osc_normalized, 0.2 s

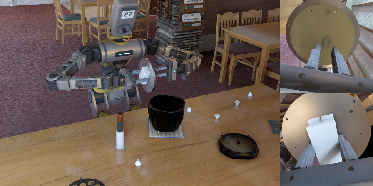R 400 -13 310, 1 100 0, 87 0 -50, 49. L 401 63 318, 0 -100 0, -3 0 100, 24. Base. Camera 1844 -751 991, -81 40 -44, 44 90 2

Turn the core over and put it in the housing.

[0.000, 0.000, 0.000, 0.000, 0.000, 0.000, 0.30, -0.001, -0.046, -0.001, 0.000, 0.000, 0.000, 0.56, 0.000, 0.000, 0.000]
